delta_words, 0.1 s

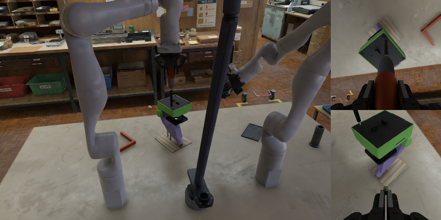R 233 538 1052, -73 69 3, 9 6 99, 2. L 13 369 990, 2 95 32, -100 0 4, 34. Camera 813, -2 50 87, 100 3 0

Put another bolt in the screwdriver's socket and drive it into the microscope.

R left 8 down 1 tipaway 3 ccw 3 tipleft 1 close 2 L down 2 tipaway 0 close 34
